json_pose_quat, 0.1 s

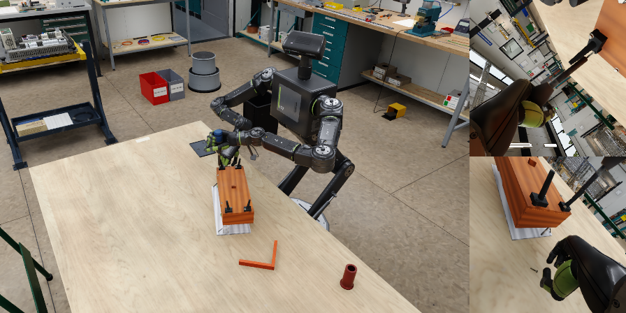R 407 -30 41, 3 1 -100, 95 30 3, 2, tips 17 35 107, 18 59 108, 6 44 74, -10 40 66, -21 39 59. L 577 47 251, 99 0 -15, 2 99 13, 0, tips 16 -43 124, 17 -53 123, 6 -42 78, -10 -38 75, -23 -37 72. Base. Camera 1193 1204 1103, -45 -69 -56, -84 54 2
{"right": {"position": [0.407, -0.030, 0.041], "rotation": [0.009, 0.593, 0.805, 0.014], "gripper": 0.002, "thumb": [0.017, 0.035, 0.107], "index": [0.018, 0.059, 0.108], "middle": [0.006, 0.044, 0.074], "ring": [-0.010, 0.040, 0.066], "little": [-0.021, 0.039, 0.059]}, "left": {"position": [0.577, 0.047, 0.251], "rotation": [0.652, 0.048, 0.755, 0.042], "gripper": 0.000, "thumb": [0.016, -0.043, 0.124], "index": [0.017, -0.053, 0.123], "middle": [0.006, -0.042, 0.078], "ring": [-0.010, -0.038, 0.075], "little": [-0.023, -0.037, 0.072]}, "base": [0.000, 0.000, 0.000]}

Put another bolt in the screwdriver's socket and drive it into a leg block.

{"right": {"ring": [-0.010, 0.040, 0.065]}, "left": {"position": [0.577, 0.047, 0.250], "rotation": [0.650, 0.049, 0.757, 0.042], "thumb": [0.018, -0.057, 0.118], "index": [0.019, -0.041, 0.118], "middle": [0.006, -0.043, 0.074], "ring": [-0.010, -0.041, 0.066], "little": [-0.021, -0.039, 0.060]}}
